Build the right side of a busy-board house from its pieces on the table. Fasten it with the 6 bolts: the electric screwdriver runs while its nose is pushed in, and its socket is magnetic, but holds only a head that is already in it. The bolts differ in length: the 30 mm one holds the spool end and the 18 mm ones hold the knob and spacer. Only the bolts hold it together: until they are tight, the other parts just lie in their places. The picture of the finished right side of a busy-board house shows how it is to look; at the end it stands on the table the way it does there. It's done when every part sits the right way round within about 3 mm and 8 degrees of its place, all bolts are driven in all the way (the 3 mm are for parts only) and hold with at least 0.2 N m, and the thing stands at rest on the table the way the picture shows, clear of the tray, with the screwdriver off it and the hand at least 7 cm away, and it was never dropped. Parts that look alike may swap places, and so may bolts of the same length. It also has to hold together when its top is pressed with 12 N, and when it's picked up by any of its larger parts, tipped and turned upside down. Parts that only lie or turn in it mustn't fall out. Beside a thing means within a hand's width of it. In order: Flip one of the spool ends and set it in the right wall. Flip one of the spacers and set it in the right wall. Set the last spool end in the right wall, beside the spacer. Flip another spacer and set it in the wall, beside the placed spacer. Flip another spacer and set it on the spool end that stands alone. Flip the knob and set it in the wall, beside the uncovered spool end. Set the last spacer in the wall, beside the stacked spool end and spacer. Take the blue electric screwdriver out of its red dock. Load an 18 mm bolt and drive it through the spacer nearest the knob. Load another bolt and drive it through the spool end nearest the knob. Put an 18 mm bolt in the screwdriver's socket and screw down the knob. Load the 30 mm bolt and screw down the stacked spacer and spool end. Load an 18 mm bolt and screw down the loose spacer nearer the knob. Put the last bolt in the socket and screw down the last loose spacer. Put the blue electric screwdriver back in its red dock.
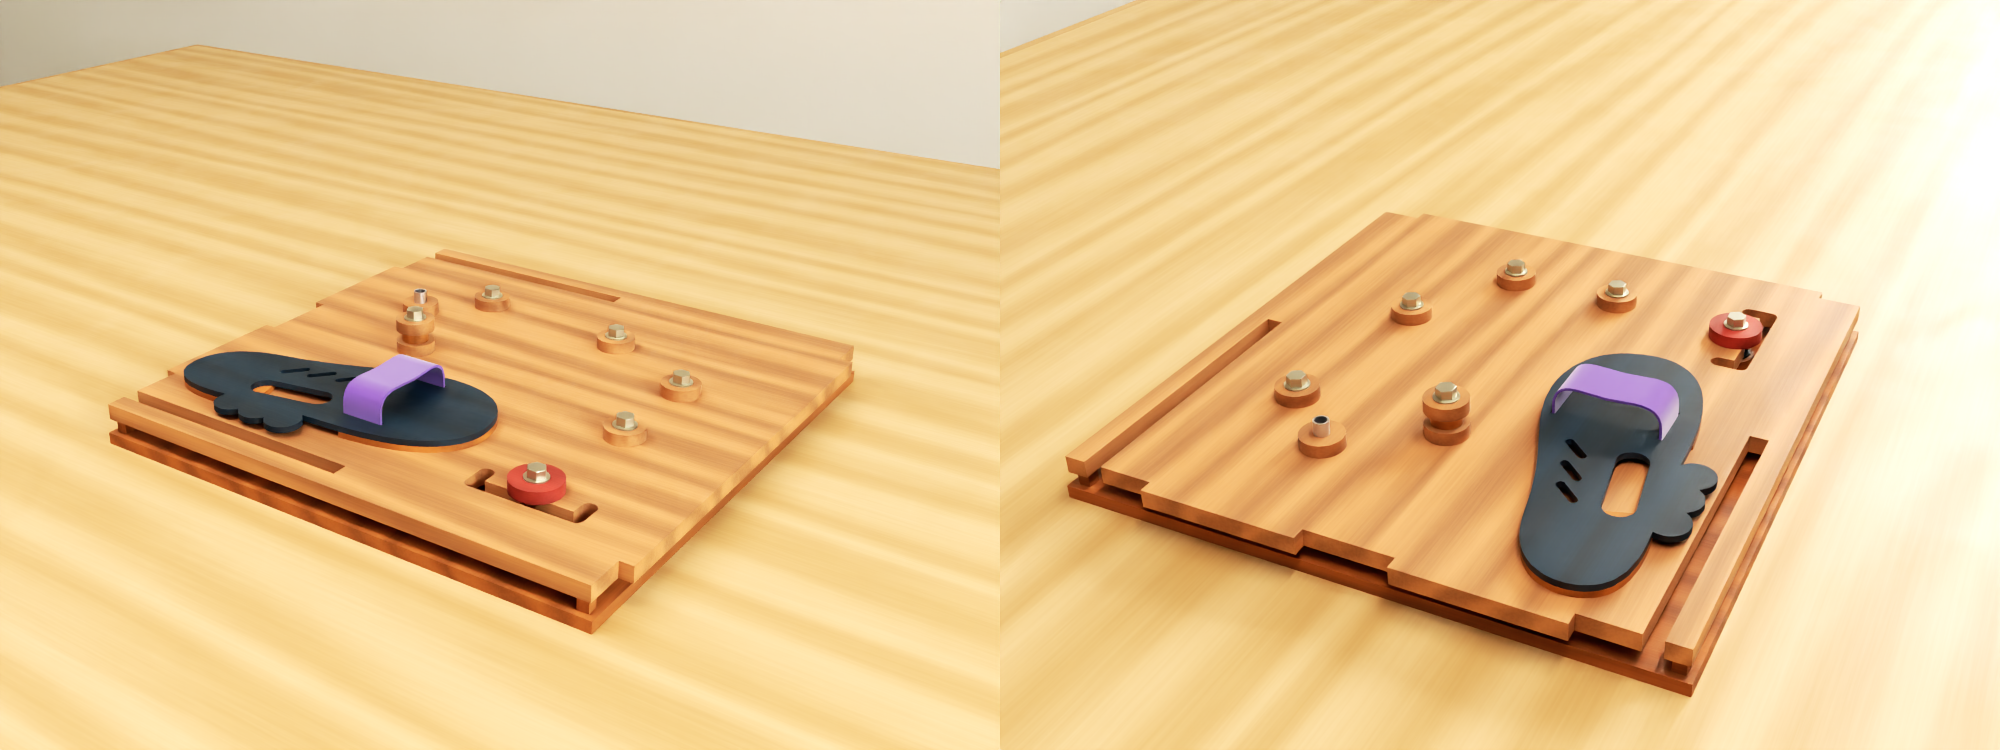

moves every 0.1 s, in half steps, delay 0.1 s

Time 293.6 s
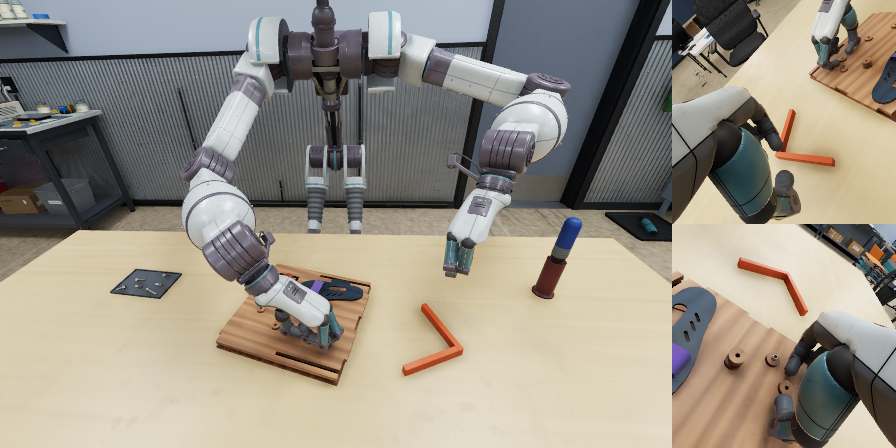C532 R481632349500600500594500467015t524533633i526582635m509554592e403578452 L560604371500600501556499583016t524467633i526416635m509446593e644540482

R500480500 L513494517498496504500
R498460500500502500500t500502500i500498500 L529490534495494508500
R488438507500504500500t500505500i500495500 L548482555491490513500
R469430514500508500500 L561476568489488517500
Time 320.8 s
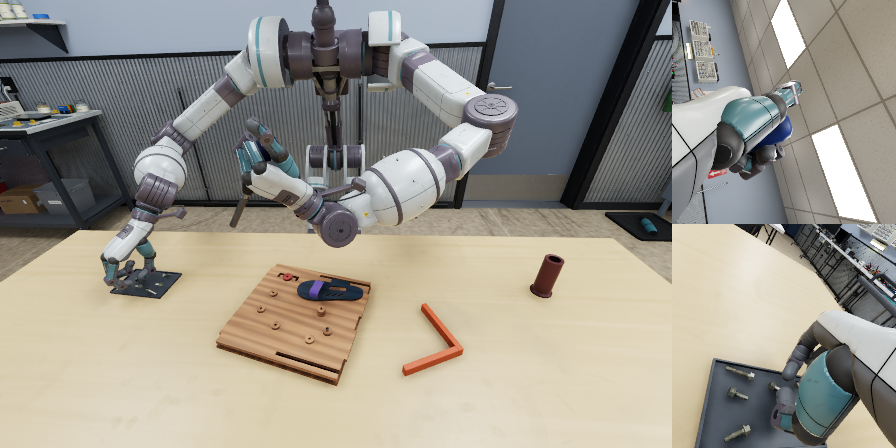C532 R361634397492599488448486416002t524542634i527574636m509554593e338577535 L458531383452428550551524583000t586383598i531455591m508456577e587546432

R502508498
R500508500
R500510500
R500510500
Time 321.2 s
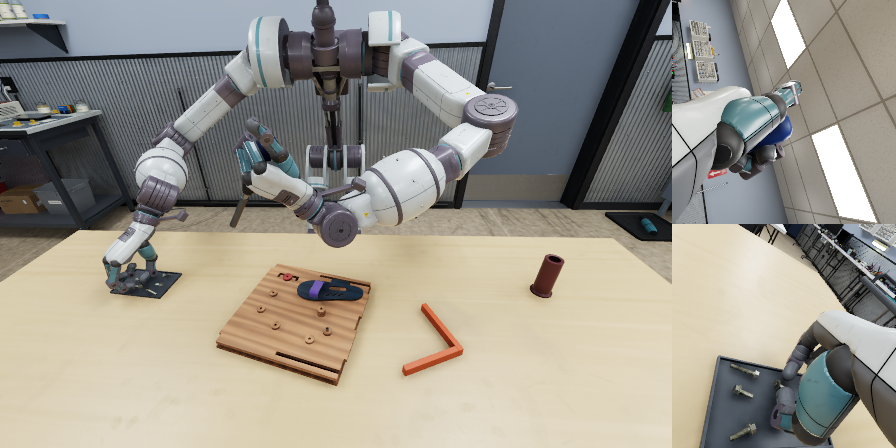C532 R361636397492599488449486415002t524542634i527574636m509554593e338578535 L458531383452428550551524583000t586383598i531455591m508456577e587546432

R500508500
R500508500
R500510500
R500512500
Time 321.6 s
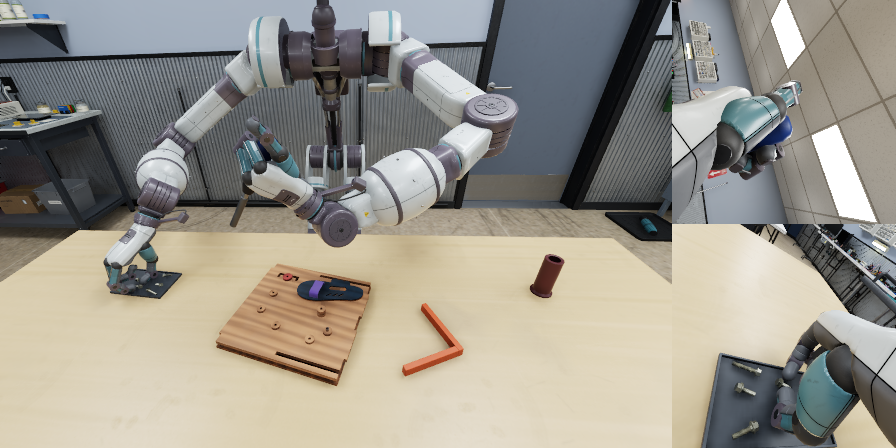C532 R361637397492599488449486415001t524543633i527574636m509554593e339578535 L458530383452428550550524583000t586383598i531455591m508456577e587546432

R500512500
R500514498
hold
R498502500t500498502
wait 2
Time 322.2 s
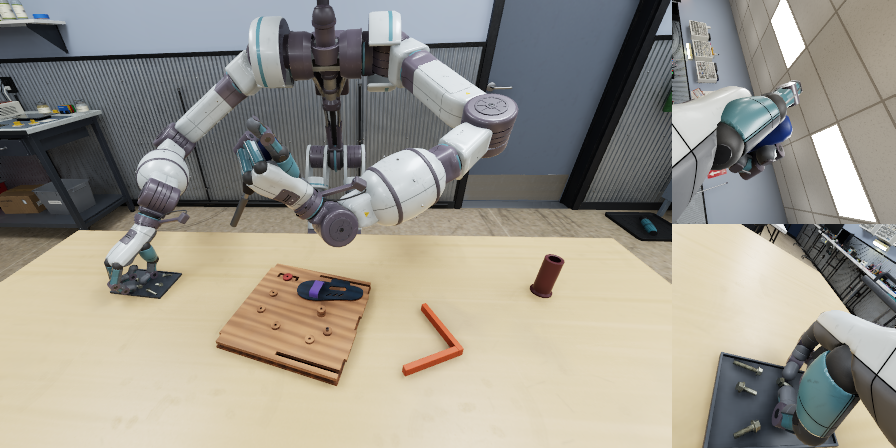C532 R361637397492599488449486415001t524543632i527574636m509554593e339578535 L458531383452428550550524583000t586383598i531455591m508456577e587546432

Rt500498502
hold
hold
R500504500t500497502
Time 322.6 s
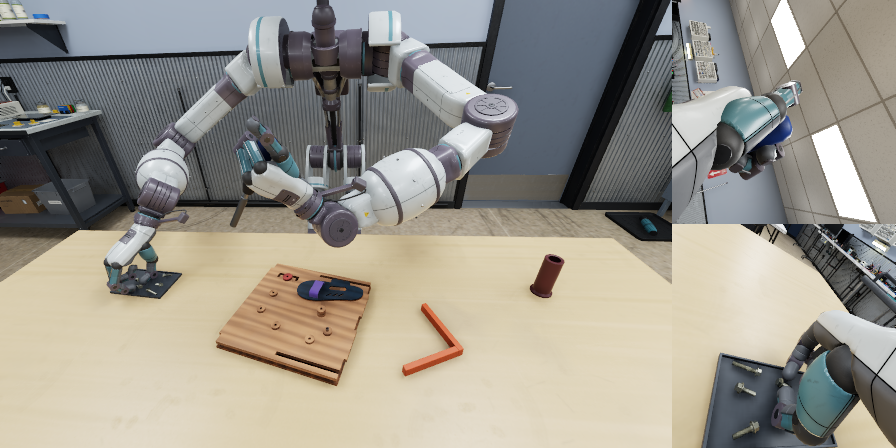C532 R361637397492599488449486415001t524543633i527574636m509554593e339578535 L458531383452428550551524583000t586383598i531455591m508456577e587546432

Rt500501501i500497500
Rt500504501i500495500
Rt500504500i500495500
Rt500504500i501495500
Rt500503500i501495500
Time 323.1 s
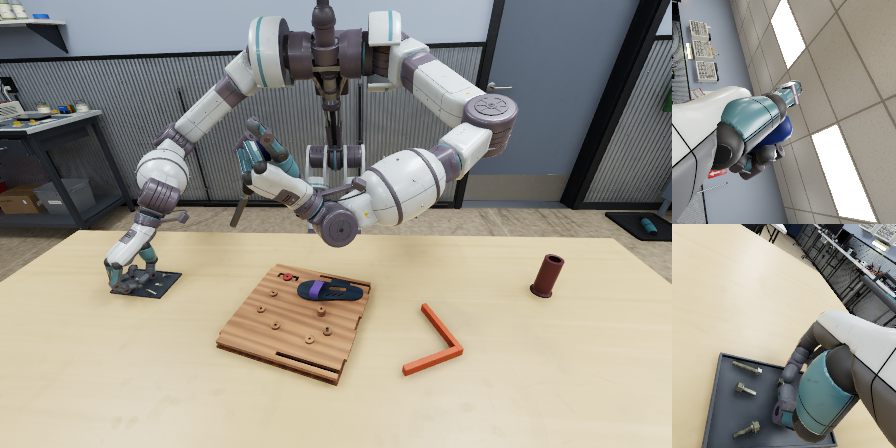C532 R361637397492599488449486415000t524547633i527569636m509554593e339578535 L458531383452428550551524583000t586383598i531455591m508456577e587546432

R498506498
R498510498t500499500i500499499
Rt501501499i500498498m500500498
R500512500t501503498i501496497m500499496
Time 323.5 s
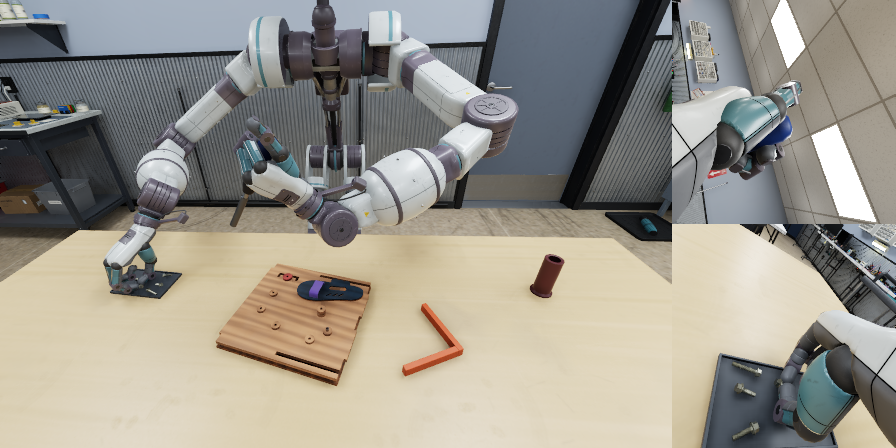C532 R361637396492599488449486415000t524548632i528567635m509554592e339579535 L458530383452428550550524583000t586383598i531455591m508456577e587546432

hold
Rt501504499m500500496
R500512500t501501500i500498499m500500496
Rm500500496
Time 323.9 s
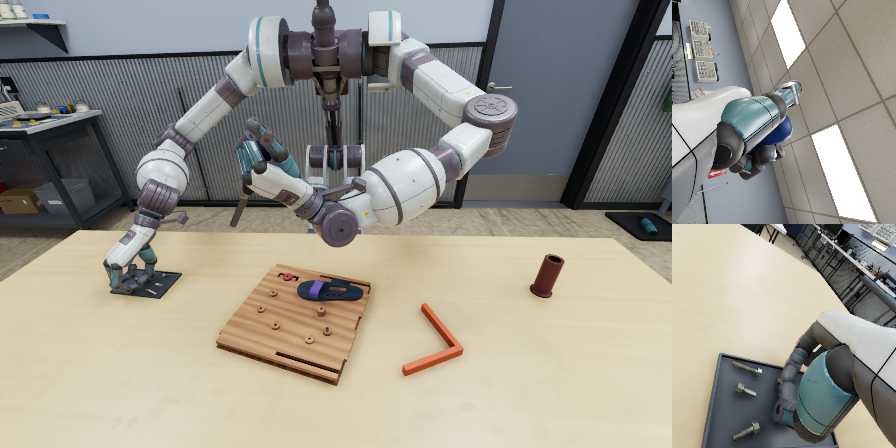C532 R361637396492599488449486415000t524548631i528567634m509554587e339579535 L458530383452428550551524583000t586383598i531455591m508456577e587546432

Rm500500497
Rt501501501m500501498
R500512500i500498500
hold
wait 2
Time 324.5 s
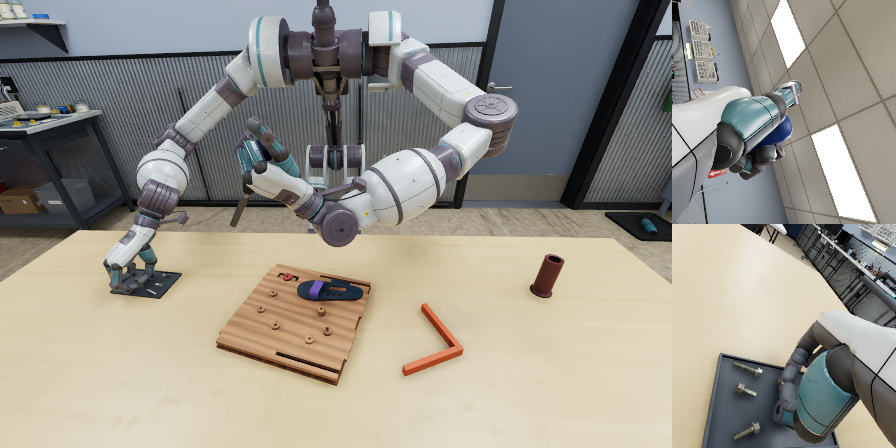C532 R361637396492599488449486415000t524548631i528567634m509555584e339579535 L458530383452428550550524583000t586383598i531455591m508456577e587546432

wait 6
R500506500
R500498500
R498488500m500500499
R498478502t501502500
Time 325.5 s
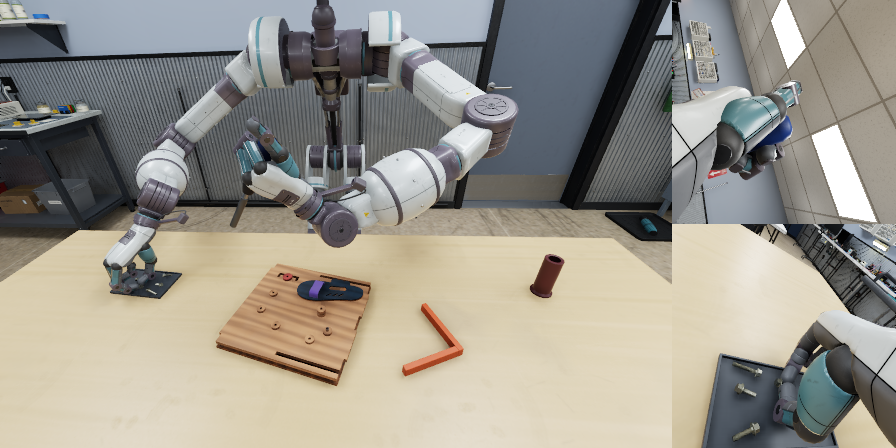C532 R361636396492599488449486415000t524548632i528567635m509555583e339578534 L458531383452428550551524583000t586383598i531455591m508456577e587546432

R500470502i500497499m500501498
R502474502
R500486500t500503499
Rm500500499
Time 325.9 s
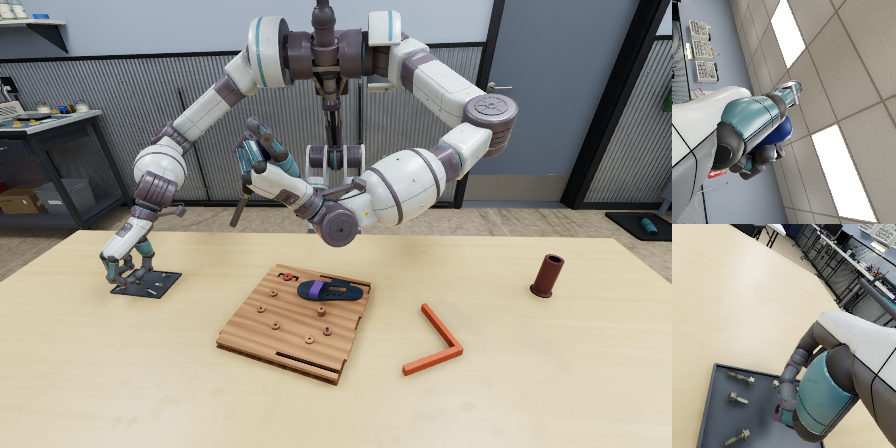C532 R361631396492599488449486415000t525548633i528566635m509556582e338577534 L458530383452428550550524583000t586383598i531455591m508456577e587546432

hold
R500500502
hold
hold
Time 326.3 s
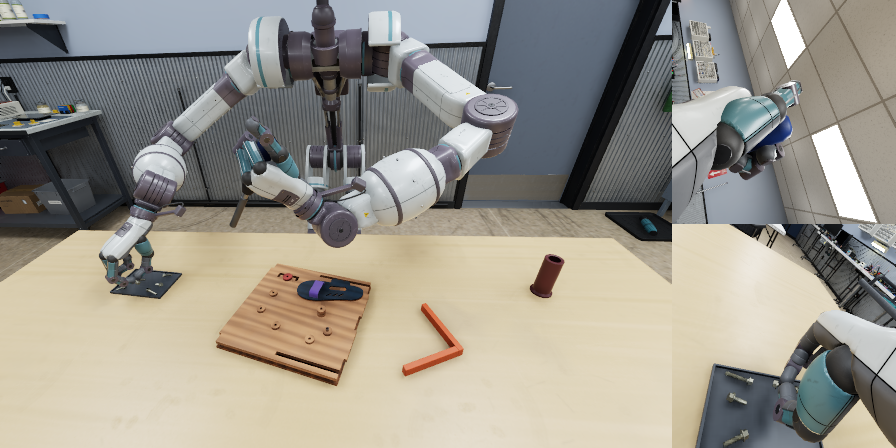C532 R361631397492599488449486415000t524548633i528566636m509555581e338576534 L458530383452428550551524583000t586383598i531455591m508456577e587546432

hold
hold
hold
hold
R500500500
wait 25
R500494500t500504498i501496498
R502478500t500505498i501495498m500500499
R504456500i501495497m500500498
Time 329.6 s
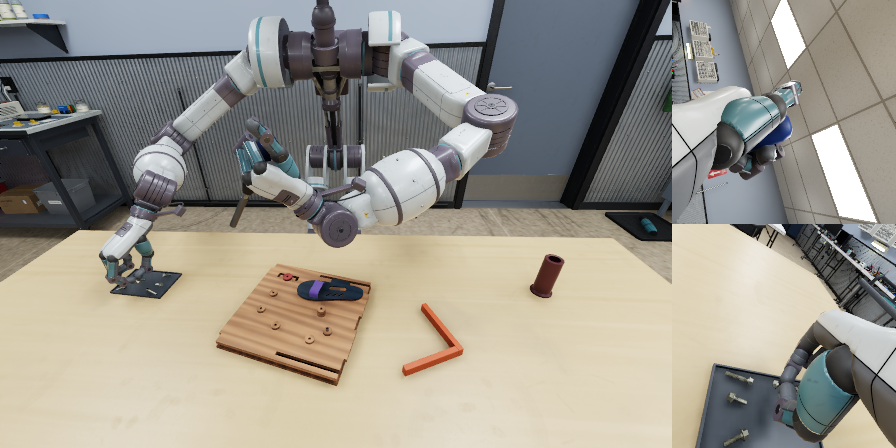C532 R361630396492599488449486415000t524548633i528566636m509555581e337576534 L458531383452428550551524583000t586383598i531455591m508456577e587546432

R512434497500498494500
R524430492499496488500t501505497e483472489
R541446487498492478500
R555466482500490470500
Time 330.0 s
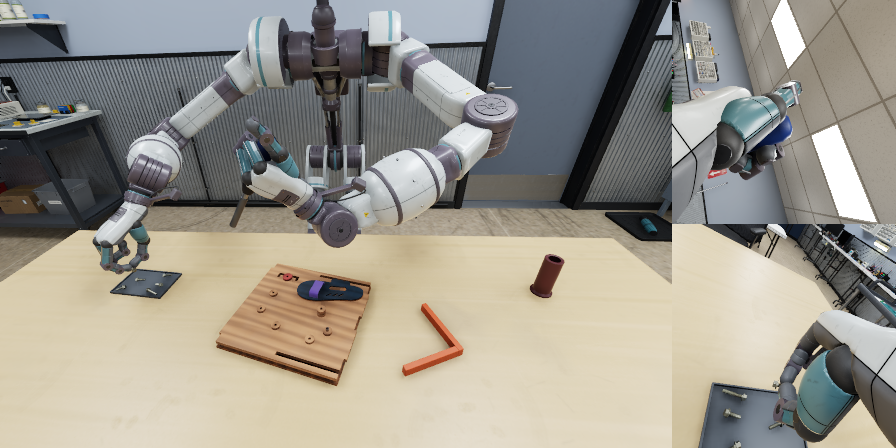C532 R365617395499599487450488414000t524548633i528566636m509555579e335571532 L458530383452428550551524583000t586383598i531455591m508456577e587546432

R561476480500488466500
R561476480500488466500
R561478482498488466500
R561478480498488466500
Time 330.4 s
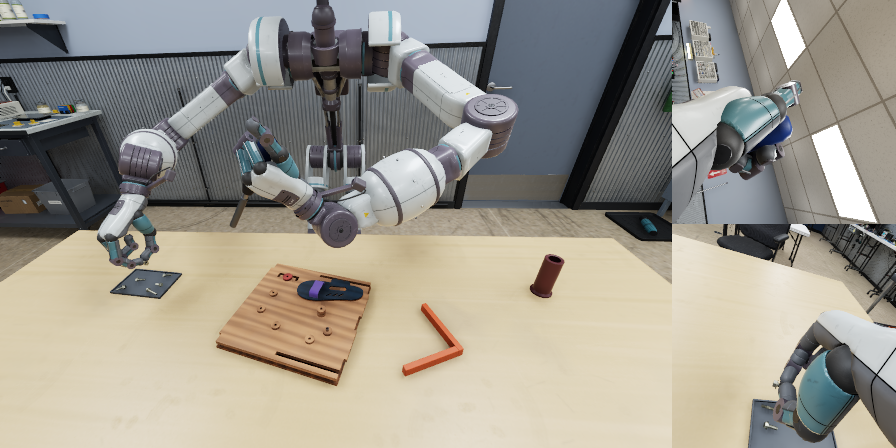C532 R379612391523596488456500410000t524548633i528566636m509555579e337574529 L458531383452428550551524583000t586383598i531455591m508456577e587546432

R561478480498488466500
R559480480500488466500
R559482480499488464500
R559478480497488464500
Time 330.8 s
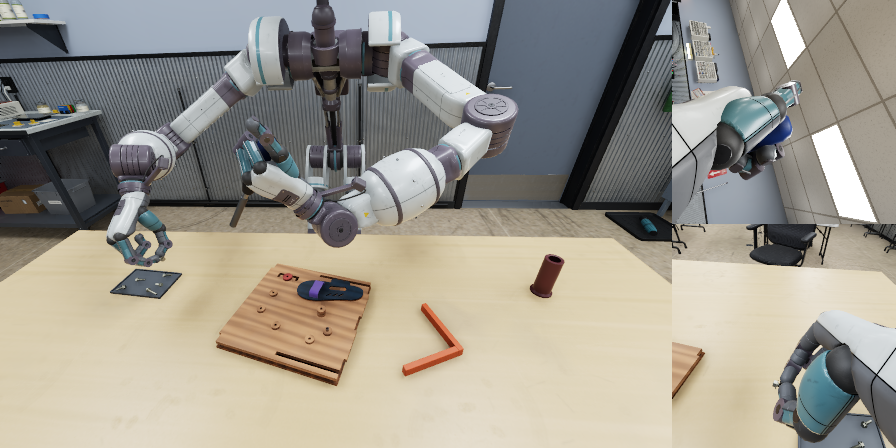C532 R393607387547588491465509407000t524548633i528566636m509555579e340578524 L458531383452428550551524583000t586383598i531455591m508456577e587546432

R561480482498488466500
R563478479498488466500
R563480479498490466500
R563484479500490466500
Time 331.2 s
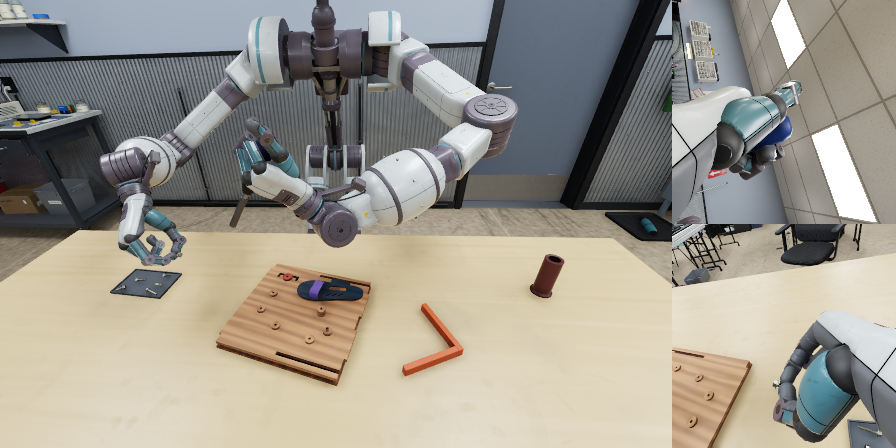C532 R408601383568573495477515404000t524548633i528566635m509555579e346584519 L458531383452428550551524583000t586383598i531455591m508456577e587546432

R563484477500488466500
R563482477498488466500
R563482479498488468500
R563482481498488468500
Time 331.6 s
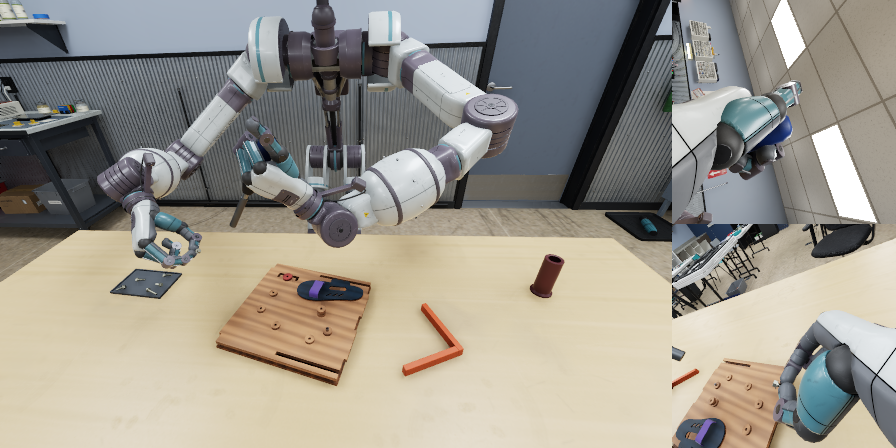C532 R422597378584554501490518402000t524548633i528566635m509555579e356592512 L458531383452428550551524583000t586383598i531455591m508456577e587546432

R563482479500490466500
R561482482500490470500i501495498
R553474488498492478500
R542466493499496486500
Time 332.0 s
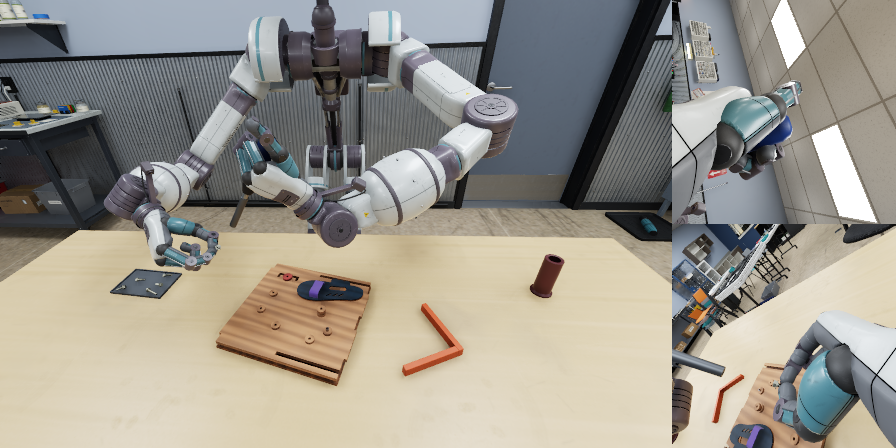C532 R436592374594533509502519402000t524548633i528566636m509555579e366598505 L458531383452428550551524583000t586383598i531455591m508456577e587546432

R528466498
R516474501
R506486502
hold
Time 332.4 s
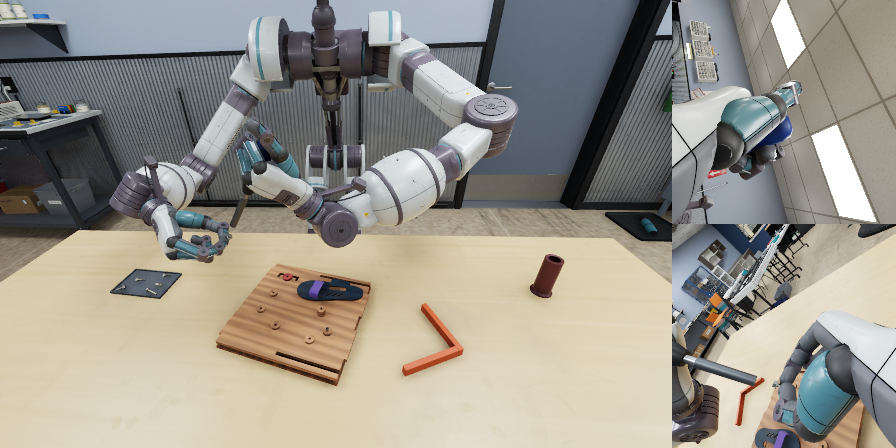C532 R442585374595529510504518402000t524548633i528566636m509555579e367598503 L458530383452428550551524583000t586383598i531455591m508456577e587546432

R500500500
hold
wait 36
Rt501507497i501494497
R502496502500500498500t502512494i502490494m500500501
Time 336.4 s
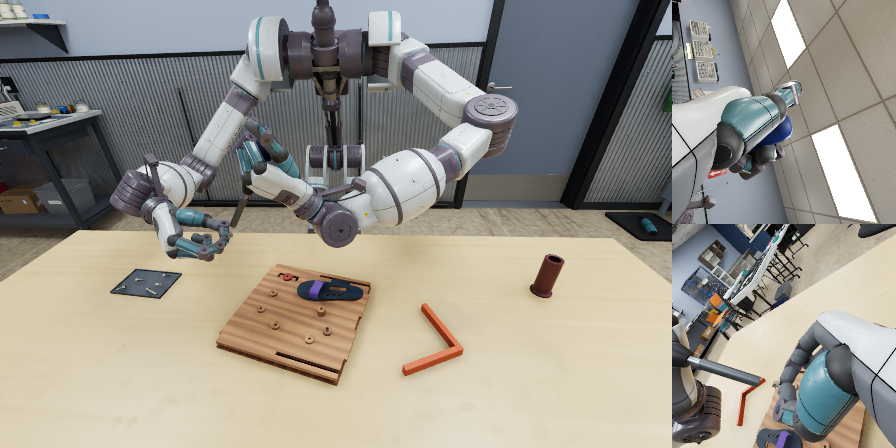C532 R442585374595529509504518402000t524548633i528566636m509555579e367598503 L458531383452428550551524583000t586383598i531455591m508456577e587546432

R502492504500500494500t502515492i503487492
R504490504500500494500
R504492504500500494500t502515491i503486491m500500499
R504492504
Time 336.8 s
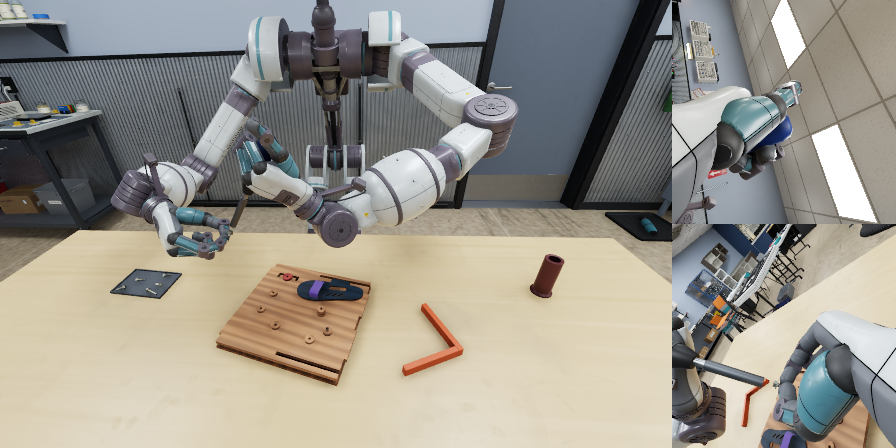C532 R442583374596526509505518402000t524548633i528566636m509555580e368599504 L458531383452428550551524583000t586383598i531455591m508456577e587546432

R504492504500500496500
R502492502500500496500
hold
hold
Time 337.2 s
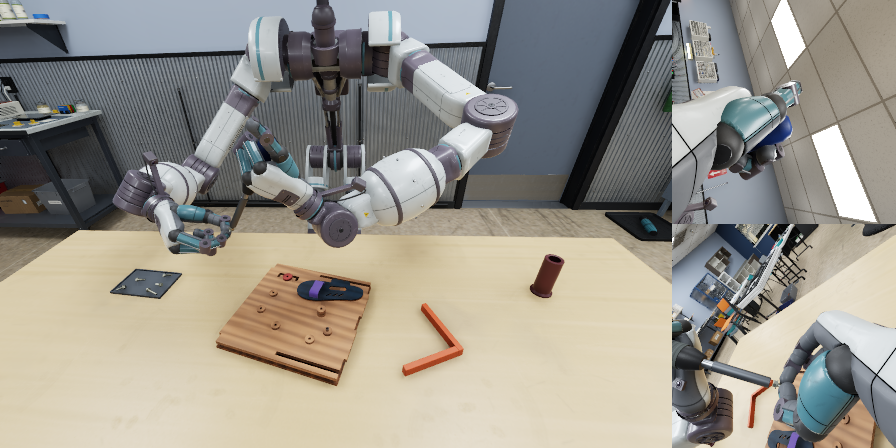C532 R443582375597523509505518402000t524548633i528566636m509555579e369600504 L458531383452428550551524583000t586383598i531455591m508456577e587546432

hold
hold
R500500500
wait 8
Ri503486492
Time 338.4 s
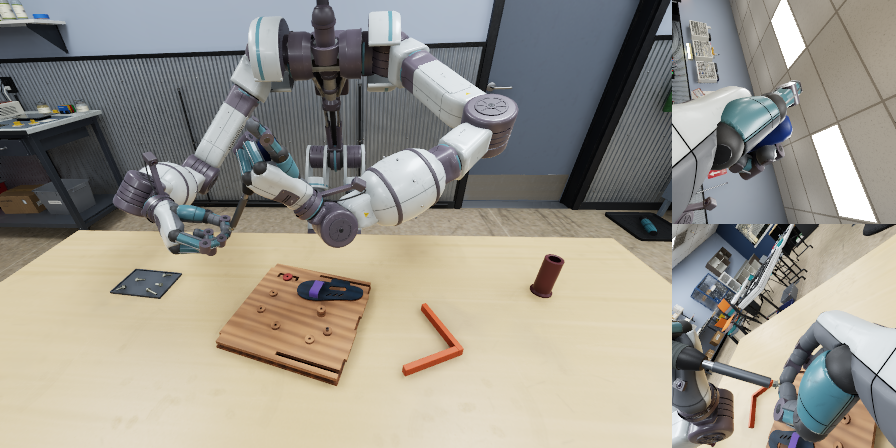C532 R443582375597523509505518402000t524548633i528566636m509555579e369600504 L458531383452428550551524583000t586383598i531455591m508456577e587546432

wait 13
Rt503516491
hold
hold
hold
hold
hold
R500498500
R502496500
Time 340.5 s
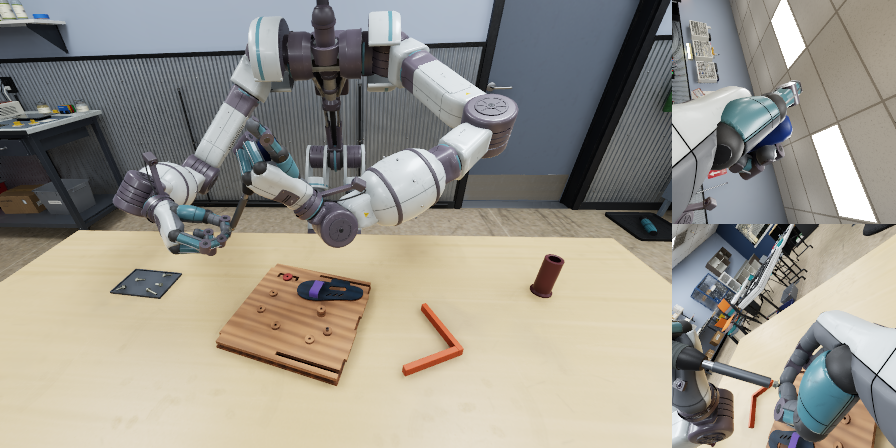C532 R443582375597523509505518402000t524549633i528566636m509555579e369600504 L458531383452428550551524583000t586383598i531455591m508456577e587546432

R504494500
hold
R502498500
hold
hold
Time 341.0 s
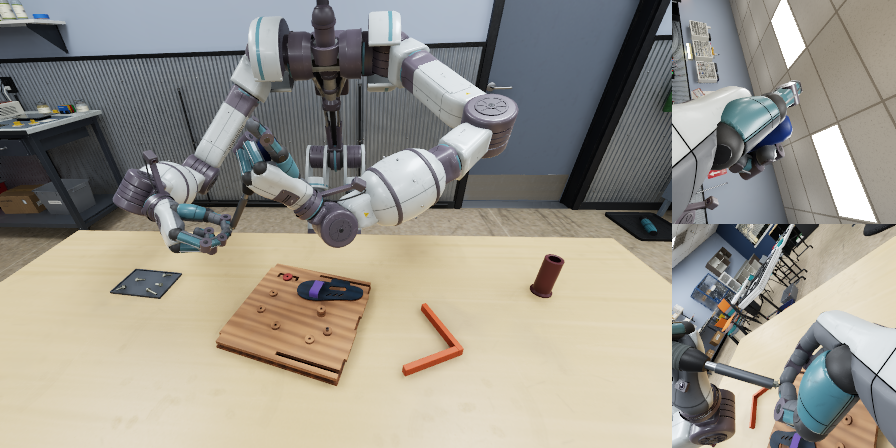C532 R444581375597523509505518402000t524549633i528566636m509555579e369600504 L458531383452428550550524583000t586383598i531455591m508456577e587546432

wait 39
R500498502
R502498504
hold
R502500504
hold
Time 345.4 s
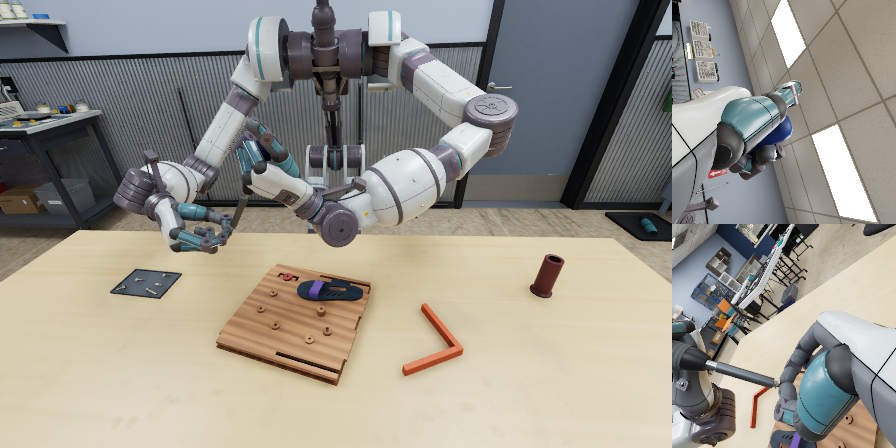C532 R444581375597523509505518402000t524549633i528566636m509555579e369600504 L458530383452428550551524583000t586383598i531455591m508456577e587546432

R502498500
R504496498
R506494496
R506494496
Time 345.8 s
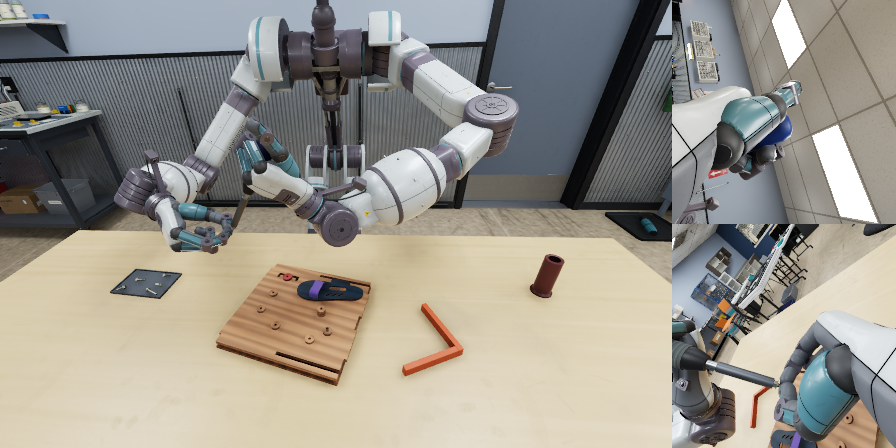C532 R444581375597523509505518402000t523549633i528566636m509555579e369600503 L458530383451428550550523583000t586383598i531455591m508456577e588546432

R508492497
R508492499t504515491
R508492499
R508492499t505515491
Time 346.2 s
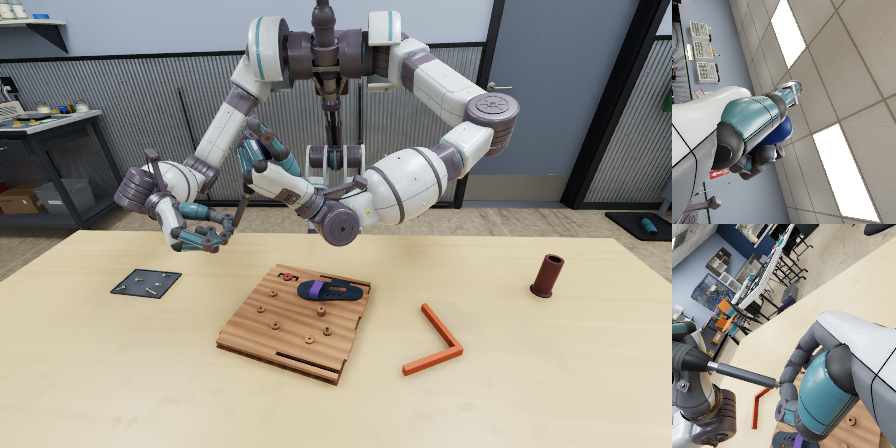C532 R445580374597523509505518402000t523549633i527566636m509555579e369599503 L458530383451429550550524583000t586383598i531455591m508456577e588545432

hold
R506494500
hold
R502498500
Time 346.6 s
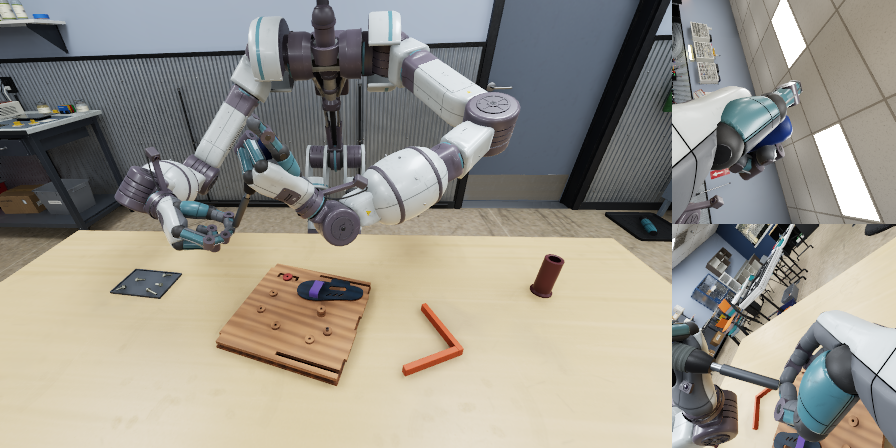C532 R446579374597523509505518402000t523549633i527566637m509555579e369599502 L458530383450429550550524583000t586383598i531455591m508456577e588545432

R500500500
Li500501493
hold
hold
Lm500498493
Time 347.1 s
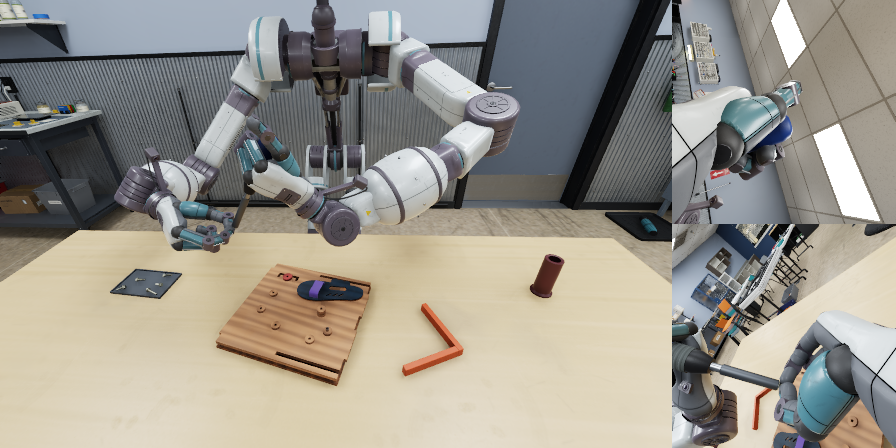C532 R445580374597523509505518402000t523549633i527566637m509555579e369599502 L458530383450429550550524583000t586383598i531456591m508457577e588545432

hold
hold
hold
hold
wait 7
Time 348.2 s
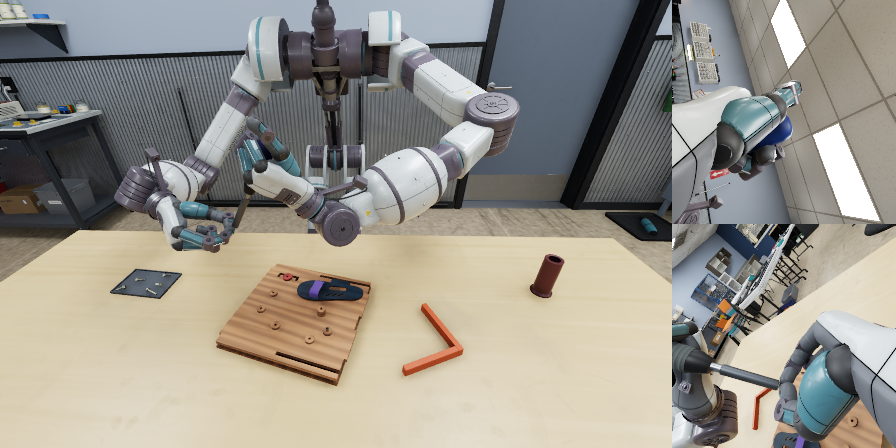C532 R445580374597523509505518402000t524549633i528566636m509555579e369599502 L458530383451429550550524583000t586383598i531456590m508457576e588545432

hold
hold
hold
hold
hold
hold
Ri503486491
hold
hold
hold
Rt504515491
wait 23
Rt505515492
hold
hold
hold
Rt504515491
R500500502
R498502502
R496504502
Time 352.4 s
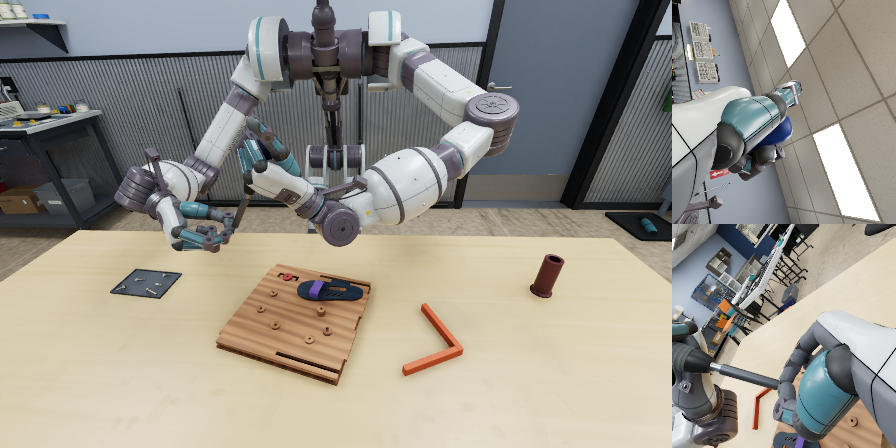C532 R445580374597523509505518402000t525549633i528566636m509555579e369600503 L458530383451429550550524583000t586383598i531456590m508457576e587546432

R496504502t503511494i502490493
Rt501503498i501497498 Li501500493
Rt500499500i500501500
Lm499497493
Rt499499500i499502500
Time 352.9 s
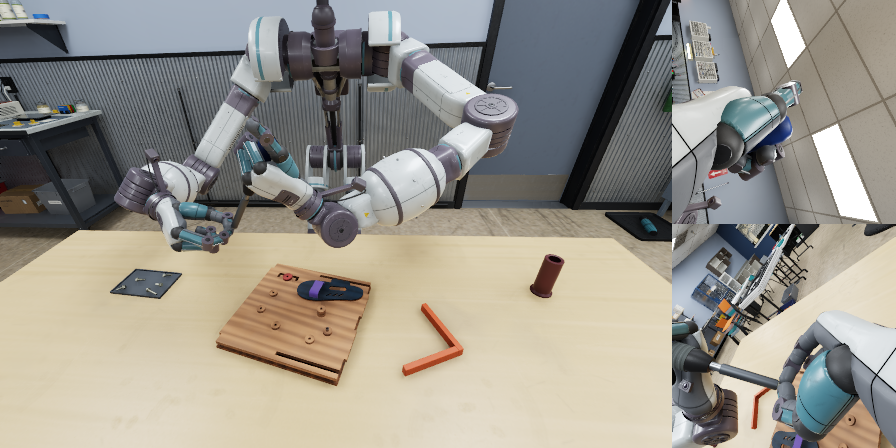C532 R445580375597523509505518402000t525547633i528567636m509555579e369600503 L458531383452428550550524583000t586383598i531456590m507457576e587546432

Rt500498500
Rt500496500i500504500
Rt500492500i499508500m500499505
Rt500491500i499510500m500500507
Ri499507499m500500507
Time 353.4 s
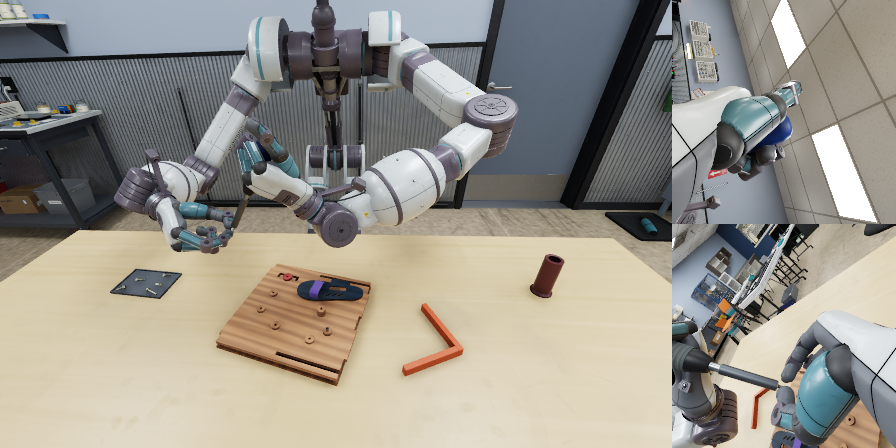C532 R445581375597523509505518402004t525540633i527575636m509555583e369600503 L458531383452428550551524583000t586383598i531456590m507457576e587546432

Rt499498500m500500507
Rm500500506
R496500500m500500505
R478502500
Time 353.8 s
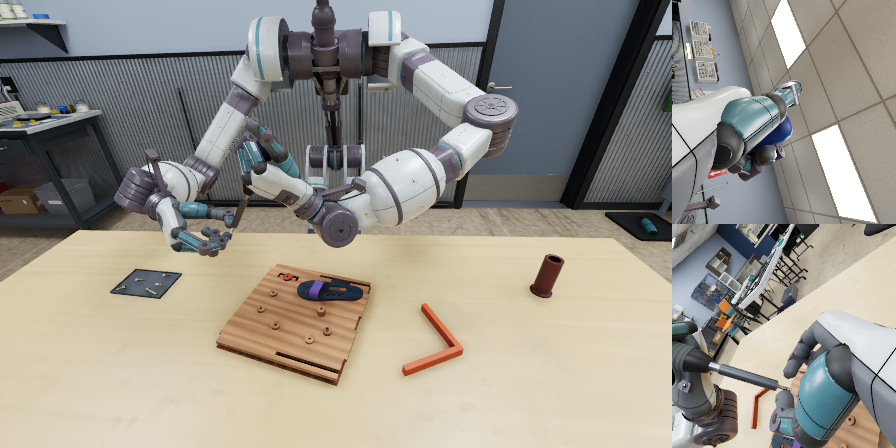C532 R444581375597523509505518402008t524538633i527578635m509555591e369600503 L458531383452428550551524583000t586383598i531456590m507457576e587546432

R460504497498500502500t500503500i500498500
R447510494497496510500t500501500i500499500
R447518490493494519500t501504498i501496498m500500499 L498502500500500498500
R461524487490490525500t501509496i501491496m500499496 L494518494502496494500
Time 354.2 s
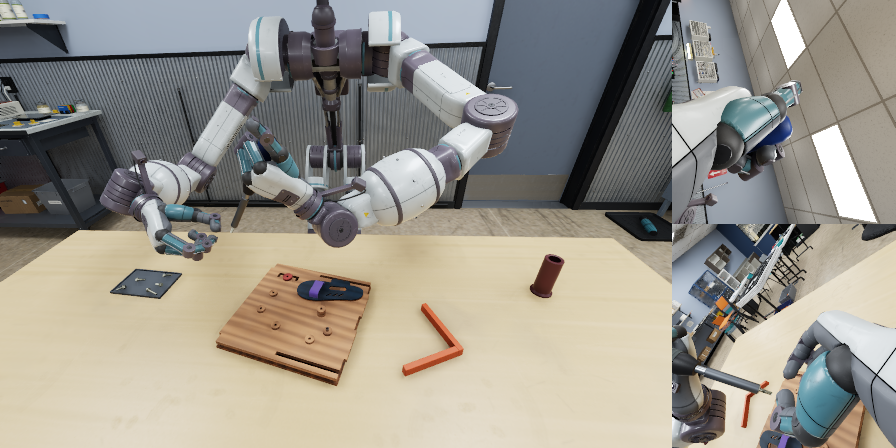C532 R434583373595531511506515401005t524540633i527577635m509555592e365596503 L458531383451428550551523583000t586383598i531456590m507457576e587546432

R477526486488488529500t502514494i502487494 L487538491503492488500
R485526485488488533500t501512495i502489495m500500496 L481560485505488480500
R485526487488490533500t501508498i501494498m500500496 L477576482506486475500e500510504
R485526487488490533500t499492504i498508505m500500503 L473586482506484471500
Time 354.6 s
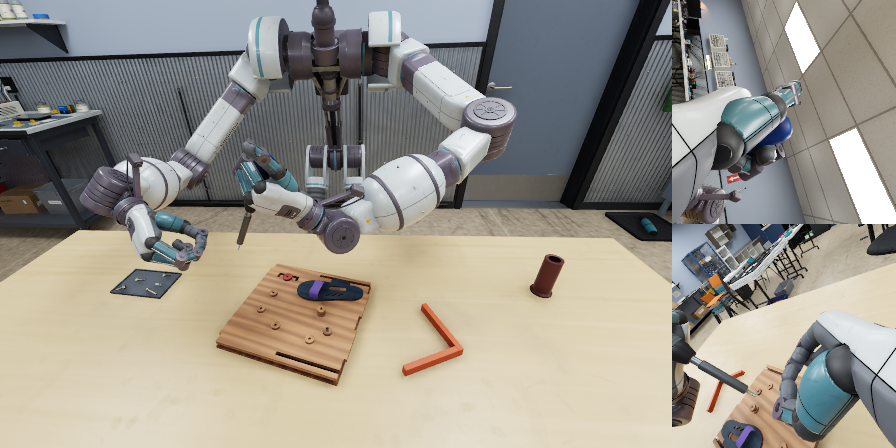C532 R429590370584552515512509401000t525550629i528566630m509554587e362591497 L453544379439433543546514588000t586383598i531456590m507457576e587549433

R485528489488488533500t499492504m499500506 L469588482508482469500
R485526489486488533500 L468590480508482469500e499520508
R485526491486488533500 L473586482506484471500
R485526489488490533500 L479574487505488480500e492518505
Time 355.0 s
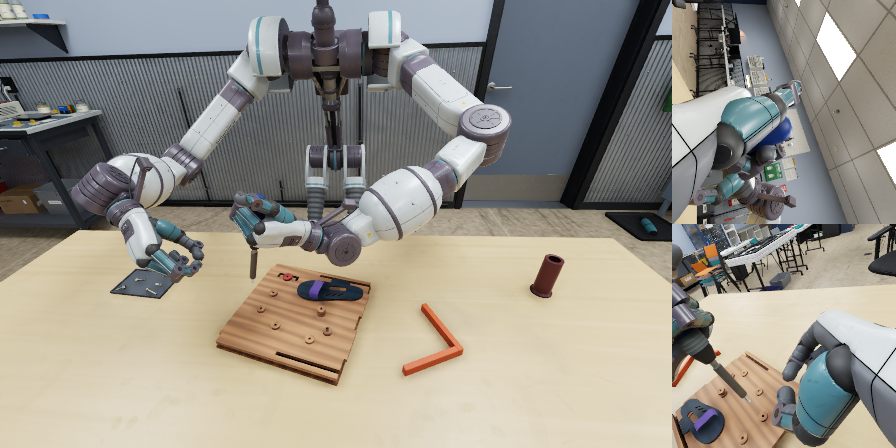C532 R425597368567572516520503402001t524543633i527574635m508554592e360586493 L446564375422446531537500593000t586383598i531456590m507457576e586554435

R487530489488490533500 L488562495503492488500
R487528489486488533500 L494548498
R487528491486488533500 L498538500
R487528491488490533500 L500522502
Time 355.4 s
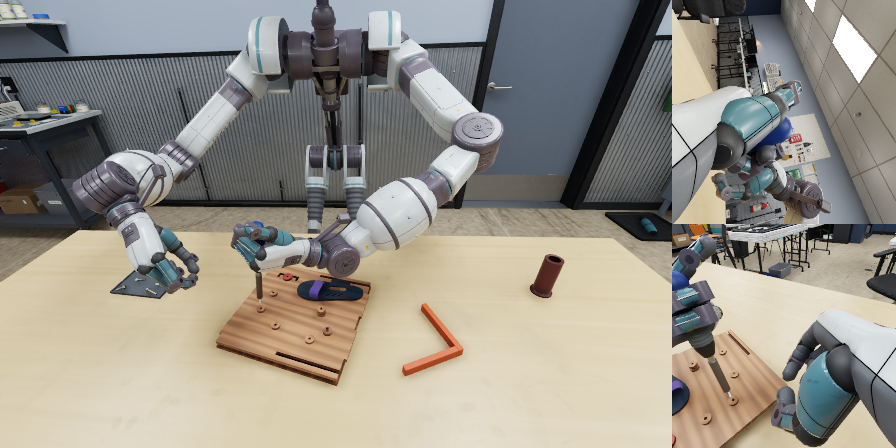C532 R421604366546588513528500404001t524543633i527574635m508554593e359582490 L444575374418449528534497594000t586383598i531456590m507457576e583558436

R489530491488490533500 L500510502
R489530491488488533500 L498502500500500498500
R487530491486488531500 L498500500
R485530491486488531500
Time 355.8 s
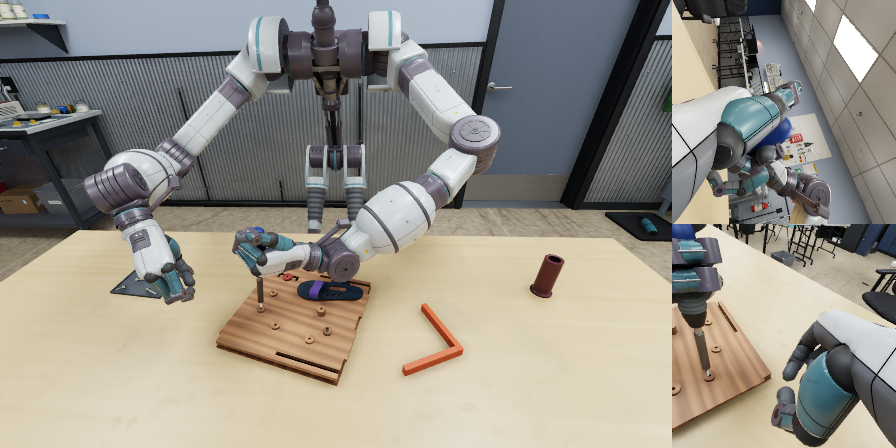C532 R418611363523597508536499407001t524543633i527574635m508554593e358580488 L444577374418450528534497594000t586383598i531456590m507457576e583559436

R487532491488490531500 L500498502500500498500
R489534491488490529500
R491540493490492525500e498496498
R496540498495496514500 L500500500
